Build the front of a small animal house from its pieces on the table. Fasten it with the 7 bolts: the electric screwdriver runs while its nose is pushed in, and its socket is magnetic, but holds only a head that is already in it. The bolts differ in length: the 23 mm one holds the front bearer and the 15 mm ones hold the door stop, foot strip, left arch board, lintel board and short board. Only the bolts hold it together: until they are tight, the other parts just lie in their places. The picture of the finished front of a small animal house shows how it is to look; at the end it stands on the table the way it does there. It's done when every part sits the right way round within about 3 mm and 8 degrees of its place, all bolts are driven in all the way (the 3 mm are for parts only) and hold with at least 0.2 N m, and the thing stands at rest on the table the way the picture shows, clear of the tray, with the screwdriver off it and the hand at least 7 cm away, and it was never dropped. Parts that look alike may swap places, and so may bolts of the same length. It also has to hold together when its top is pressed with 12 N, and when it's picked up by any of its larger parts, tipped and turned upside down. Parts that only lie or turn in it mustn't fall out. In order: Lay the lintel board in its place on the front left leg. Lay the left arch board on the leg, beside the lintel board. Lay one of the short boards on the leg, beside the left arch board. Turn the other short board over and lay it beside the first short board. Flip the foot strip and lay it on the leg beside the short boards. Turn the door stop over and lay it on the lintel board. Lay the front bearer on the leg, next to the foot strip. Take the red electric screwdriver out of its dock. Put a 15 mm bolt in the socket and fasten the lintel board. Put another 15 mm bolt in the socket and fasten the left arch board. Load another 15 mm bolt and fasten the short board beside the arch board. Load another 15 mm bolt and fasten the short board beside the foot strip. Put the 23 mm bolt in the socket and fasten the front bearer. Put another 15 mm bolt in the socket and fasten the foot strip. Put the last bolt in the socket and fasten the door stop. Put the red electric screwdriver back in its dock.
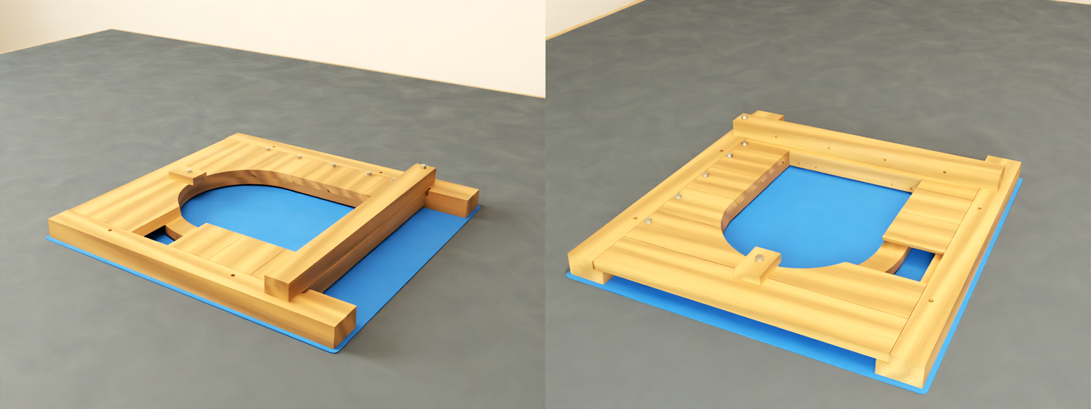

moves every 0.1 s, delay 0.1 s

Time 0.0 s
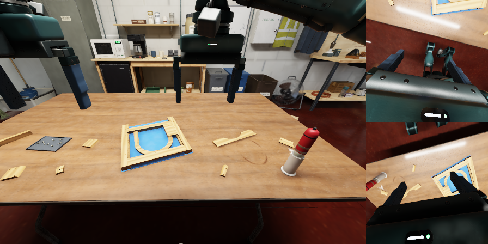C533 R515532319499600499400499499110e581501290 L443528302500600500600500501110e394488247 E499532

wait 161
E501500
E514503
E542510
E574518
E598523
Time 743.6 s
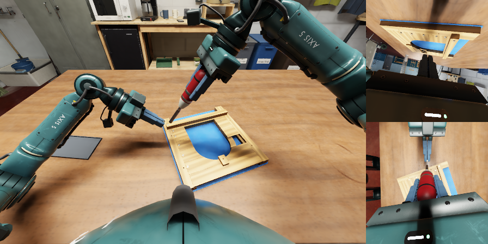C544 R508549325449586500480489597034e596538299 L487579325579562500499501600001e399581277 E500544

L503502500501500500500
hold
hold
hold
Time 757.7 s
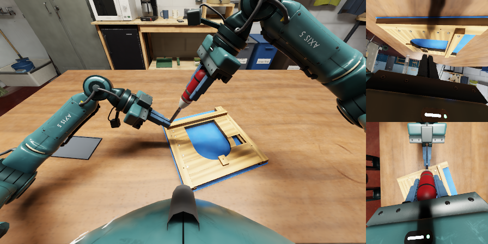C544 R508550325449586500480489597034e596538299 L492579325579562500500499600007e399578279 E500544

hold
L500499500
R501497500 L498498500
R504496498 L493496500
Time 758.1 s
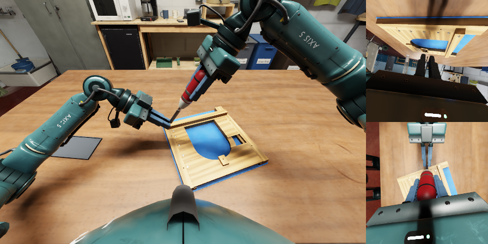C544 R508550325450586500480489597034e596538299 L492579325579562500500499600009e399578279 E500544

R509495496500500498500 L485493498500500502500
R514496493500499495500 L477492496500500504505
R518498488501498492500 L468492493500500507500
R521502484501498489500 L461493489500500510507
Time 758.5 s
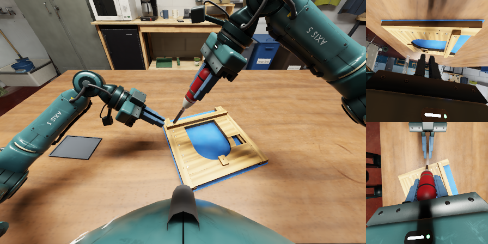C544 R512548323453588499479490597034e598537298 L486577324577564501500499600014e395576277 E500544

R522505482501498487500 L458494485500500512500
R523507482501497487500 L456495484500500513507
R524507482501496487500e511486492 L456496484499501513500
R524508482500497487500e512481490 L456495484499501513507
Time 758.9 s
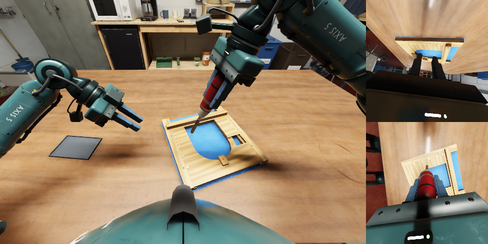C544 R521551316469595500474492596034e601534296 L467574318565576501500499600028e385567271 E500544

R523507482500497487500e510480490 L456495484500500514500
R521506483500497487500e508481491 L456495484500500514507
R519507485500497489500e507483491 L455495484500500514500
R515508488500498492500e507486492 L455495483499500514507
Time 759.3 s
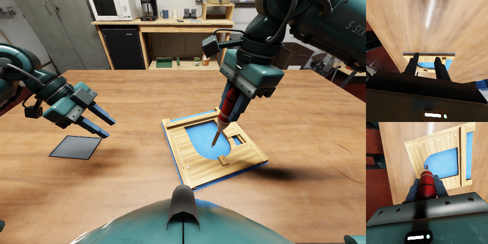C544 R531554308489599499468497595034e605525291 L448572312548587501500499600043e377558262 E500544

R510507492500499495500 L455495482499501513500
R505506495500499497500e502494496 L455496482500501513506
R502505498 L455496483500500514500
R501501500500500499500 L455494483500500514507
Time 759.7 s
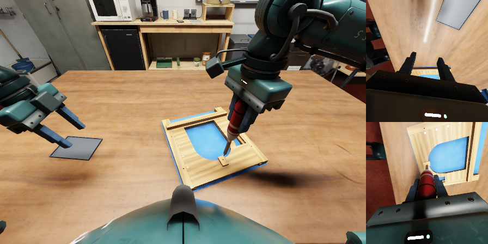C544 R536559304498600499466500594034e608522289 L428570304530595501501499600056e370548249 E500544

L455494483500500513500
L457494483499500513507
L461495485499500512500
L468497488500500510500
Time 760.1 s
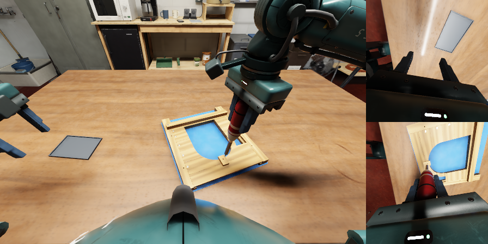C544 R536559304499600499466501594034e608521289 L409567297511599500501500600070e368536235 E500544

L478498492500500507500
L487498496500500504500
hold
hold
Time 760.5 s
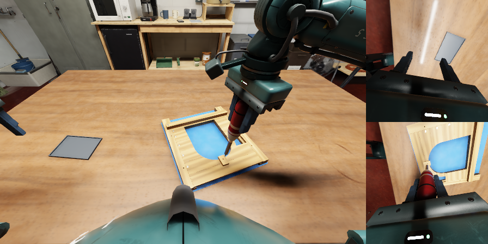C544 R536559304499600499466501594034e608521289 L398566293500600500501500600070e368529227 E500544

L500500500
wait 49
R500500500
R499502500
R499505501
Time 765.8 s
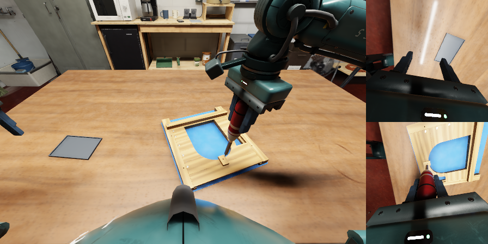C544 R536559304499600499466501594034e608521289 L398566293499600500501500600070e368528227 E500544

R500507501
R500507501
R500506500
R500504500
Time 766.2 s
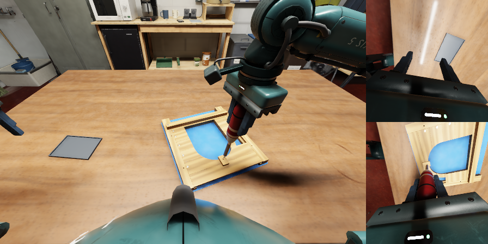C544 R536562305499600499466501594034e608523289 L398566293499600500501500600070e368528227 E500544

R500503500
R500502500
R500502500
hold
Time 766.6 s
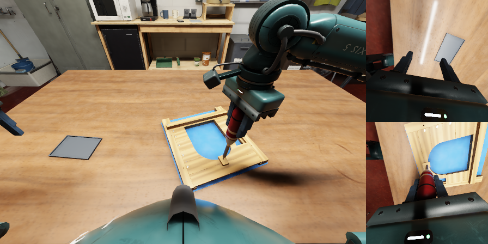C544 R536564305499600499466501594034e608524289 L398566293499600500501500600070e368528227 E500544

R500500500
hold
hold
hold
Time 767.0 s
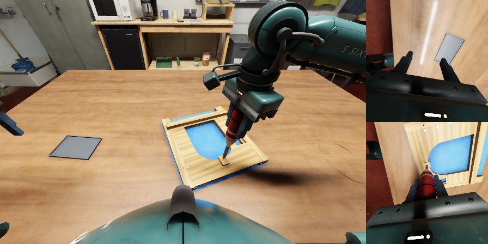C544 R536564305499600499466501594034e608524289 L398566293499600500501500600070e368528227 E500544

hold
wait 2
Re495525508
Le500500500
hold
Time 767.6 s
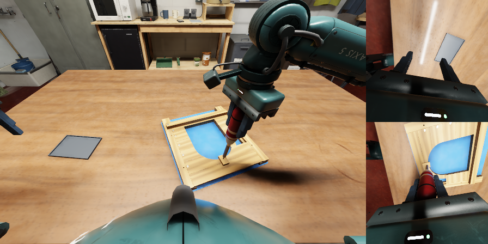C544 R536563305499600499466501594034e607527290 L398565293499600500501500600070e368528227 E500544

R499500499
R500503500
R500504500
R500505500
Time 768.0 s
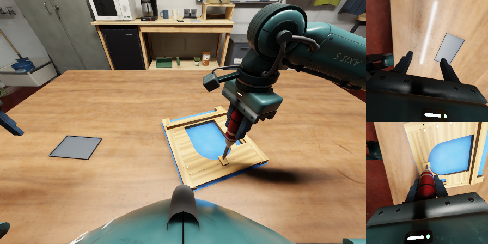C544 R536565305499600499466501594034e607530291 L398566293499600500501500600070e368528227 E500544

R500506500
R500506500
R500506500
hold
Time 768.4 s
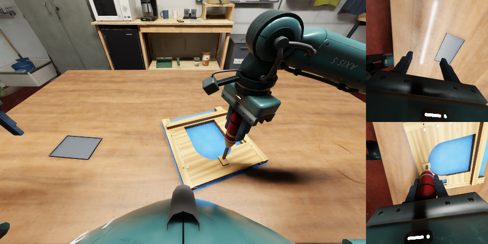C544 R536567305499600499466501594034e607531291 L398566293499600500501500600070e368528227 E500544

hold
R500504500
R500505500
hold
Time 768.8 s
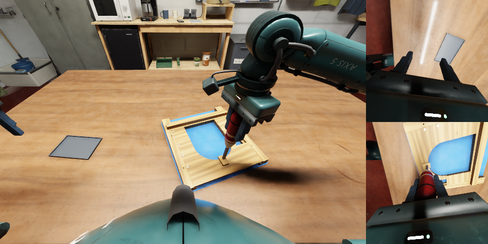C544 R536567305499600499466501594034e607532291 L398566293499600500501500600070e368528227 E500544

hold
hold
R500505500
hold
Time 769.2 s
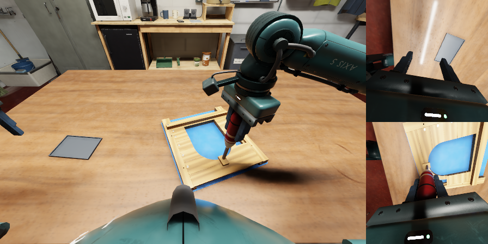C544 R536567305499600499466501594034e607532291 L398566293499600500501500600070e368528227 E500544

R500505500
hold
R500505500
hold
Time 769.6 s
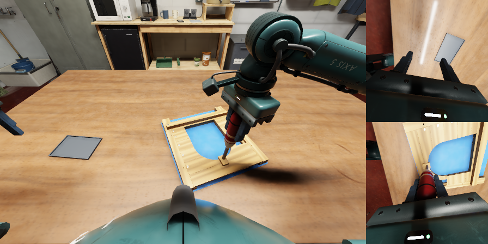C544 R536567305499600499466501594034e607532291 L398566293499600500501500600070e368528227 E500544

R500505500
hold
R500505500
hold
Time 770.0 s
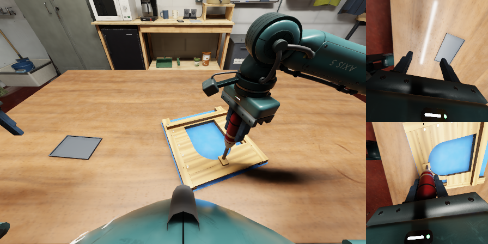C544 R536567305499600499466501594034e607532291 L398566293499600500501500600070e368528227 E500544

R500506500
hold
R500505500
hold
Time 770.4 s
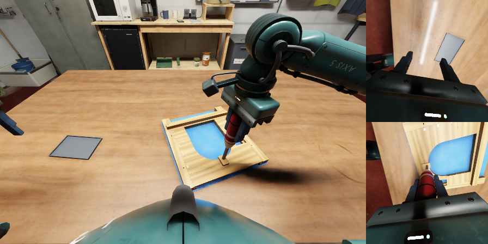C544 R536568305499600499466501594034e607532291 L398566293499600500501500600070e368528227 E500544

hold
R500505500
hold
hold
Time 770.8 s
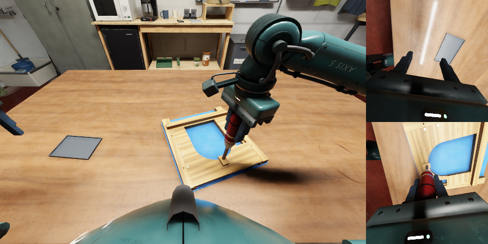C544 R536568305499600499466501594034e607532291 L398566293499600500501500600070e368528227 E500544

R500505500
hold
R500505500
hold
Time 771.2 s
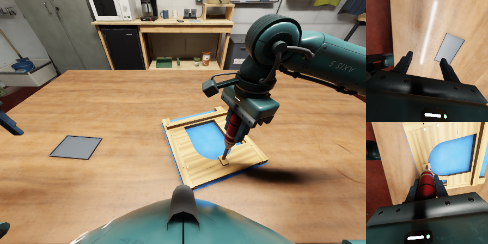C544 R536568305499600499466501594034e608532291 L398566293499600500501500600070e368528227 E500544

R500505500
hold
R500505500
hold
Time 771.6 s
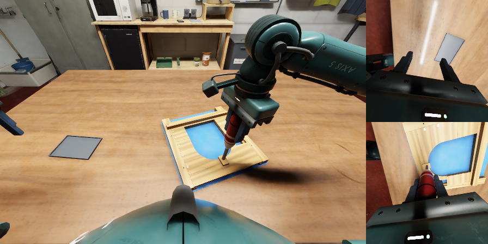C544 R536568305499600499466501594034e608532291 L398566293499600500501500600070e368528227 E500544

R500505500
hold
R500505500
hold
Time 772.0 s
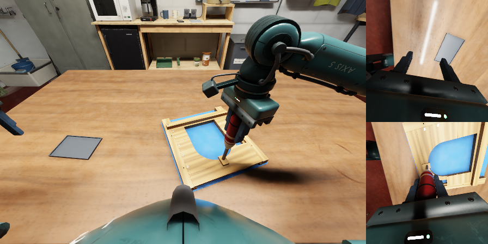C544 R536568305499600499466501594034e608532291 L398566293499600500501500600070e368528227 E500544

R500506500
hold
hold
hold
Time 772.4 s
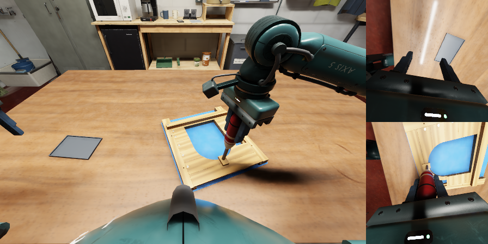C544 R536568305499600499465500594034e608532291 L398566293499600500501500600070e368528227 E500544

R500505500
hold
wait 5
Re486549510
Le500500500
